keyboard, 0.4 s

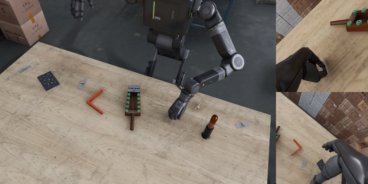R -262 610 1033, 0 100 0, -40 0 -92, 96, tips 15 -12 123, 21 106 124, 4 106 125, -13 107 122, -28 104 102. L 202 1056 691, -5 100 4, 63 0 78, 0, tips 15 -36 125, 16 -54 126, 6 -44 66, -10 -41 59, -21 -41 53. Base. Camera 1083, 1 77 64, 100 -1 0

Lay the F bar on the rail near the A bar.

L> a2 r1 w1 k10 l12 thumb 1 0 1
